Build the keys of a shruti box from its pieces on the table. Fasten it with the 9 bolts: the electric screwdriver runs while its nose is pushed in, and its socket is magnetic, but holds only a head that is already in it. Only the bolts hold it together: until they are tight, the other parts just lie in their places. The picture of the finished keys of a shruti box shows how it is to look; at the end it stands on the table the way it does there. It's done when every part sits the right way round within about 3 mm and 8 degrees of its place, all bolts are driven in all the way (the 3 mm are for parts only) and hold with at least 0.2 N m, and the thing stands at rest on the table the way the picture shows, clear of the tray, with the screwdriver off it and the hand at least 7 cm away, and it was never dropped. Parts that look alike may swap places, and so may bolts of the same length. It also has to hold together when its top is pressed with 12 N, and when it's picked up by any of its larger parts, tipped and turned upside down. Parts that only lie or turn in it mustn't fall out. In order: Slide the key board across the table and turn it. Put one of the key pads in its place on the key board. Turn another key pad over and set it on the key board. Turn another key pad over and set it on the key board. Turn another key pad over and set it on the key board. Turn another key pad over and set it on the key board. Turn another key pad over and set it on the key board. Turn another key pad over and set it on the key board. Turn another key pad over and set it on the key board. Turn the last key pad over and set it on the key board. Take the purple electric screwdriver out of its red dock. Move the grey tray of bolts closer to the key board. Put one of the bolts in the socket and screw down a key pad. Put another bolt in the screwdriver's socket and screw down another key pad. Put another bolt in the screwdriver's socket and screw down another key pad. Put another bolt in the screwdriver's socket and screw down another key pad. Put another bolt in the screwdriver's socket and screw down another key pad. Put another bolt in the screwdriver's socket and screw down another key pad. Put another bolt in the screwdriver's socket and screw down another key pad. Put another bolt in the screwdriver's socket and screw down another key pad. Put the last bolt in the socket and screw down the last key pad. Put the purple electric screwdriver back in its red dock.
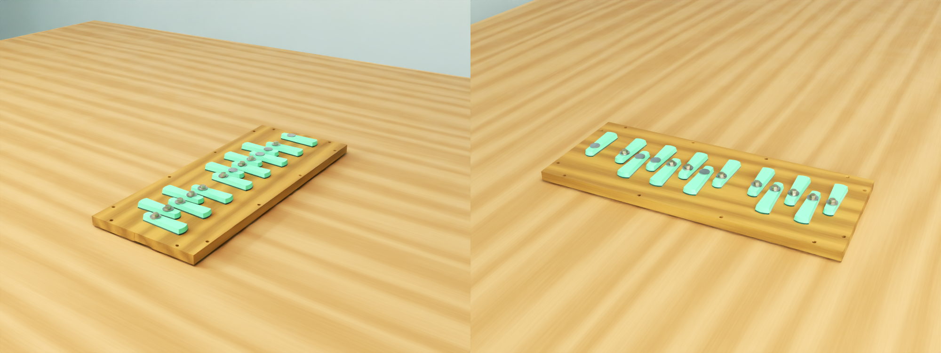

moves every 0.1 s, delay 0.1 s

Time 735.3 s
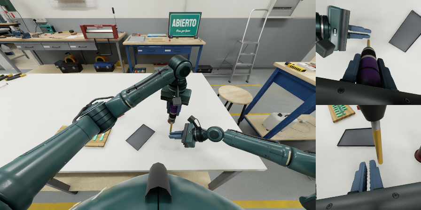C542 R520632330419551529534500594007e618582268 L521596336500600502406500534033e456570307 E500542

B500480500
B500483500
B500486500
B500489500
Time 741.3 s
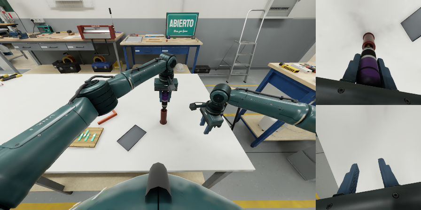C542 R561620331500600500492500600040e619559283 L513604366500600503400500501033e462553310 E500542

hold
hold
hold
hold
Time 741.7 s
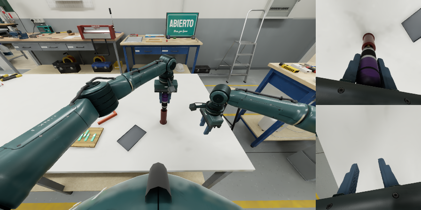C542 R561620331500600500492500600040e619559283 L513604365500600502400500501033e462553309 E500542

hold
L500500500
L499502500
L499504500
L500504500
L500504500
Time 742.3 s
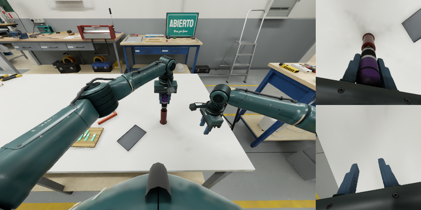C542 R561620331500600500492500600040e619559283 L513606366500600502400500501033e462554309 E500542

L500505500
L499505500
L500505500
L500504500
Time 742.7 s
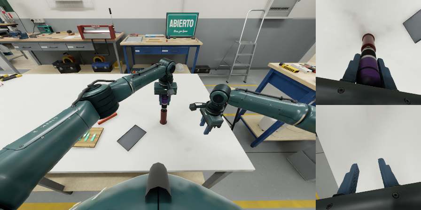C542 R561620331500600500492500600040e619559283 L513609366500600502400500501033e462556309 E500542

L501503500
L501502500
hold
L500499500
hold
